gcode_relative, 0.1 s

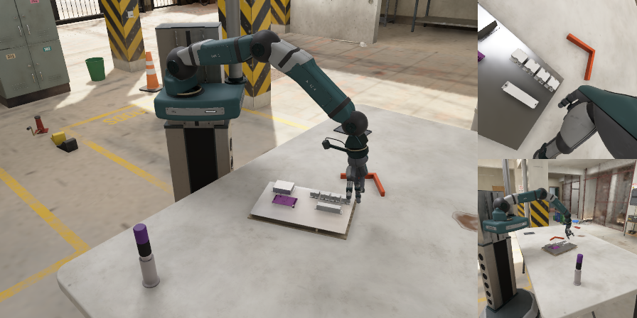R 370 579 92, 61 -11 -78, -68 44 -59, 62, tips 15 -6 124, 15 99 125, 6 44 74. Base. Camera 1451 352 815, -87 -10 -48, -10 99 -4

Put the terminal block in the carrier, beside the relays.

G91 G1 X-2.1 Y-5.6 Z1.4 A2.5 B0.7 C-6.1 S62.2
